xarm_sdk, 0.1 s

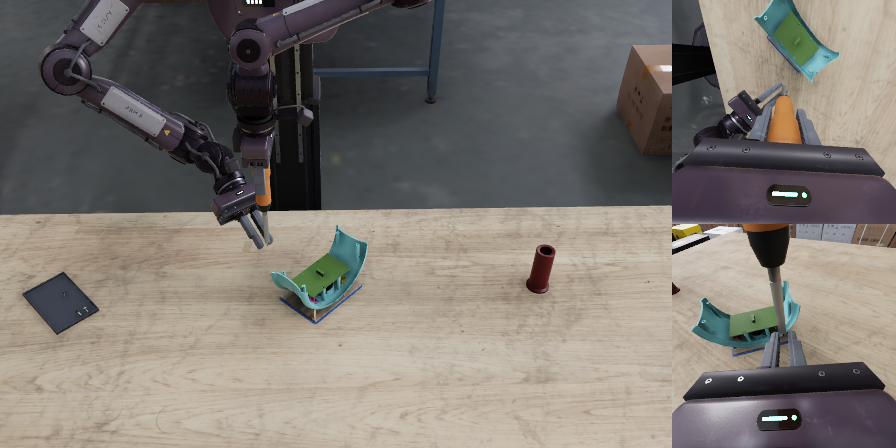R 404 -36 111, 72 51 -47, 58 -82 0, 12. L 415 -28 273, 0 0 -100, 100 -6 0, 35. Base. Camera 1564 95 1176, -75 1 -66, 2 100 0
right.set_servo_cartesian([403.9, -35.9, 111.0, -179.7, -62.2, 34.8])
right.set_gripper_position(91)
left.set_servo_cartesian([415.0, -27.9, 273.2, -179.9, -0.2, 86.3])
left.set_gripper_position(267)
base.move(0.0, 0.0, 0.0)

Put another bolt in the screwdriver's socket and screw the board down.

right.set_servo_cartesian([403.7, -36.1, 110.8, -179.9, -62.2, 35.0])
right.set_gripper_position(129)
left.set_servo_cartesian([415.2, -28.0, 275.8, -179.9, -0.2, 86.3])
left.set_gripper_position(0)
base.move(0.0, 0.1, 0.0)
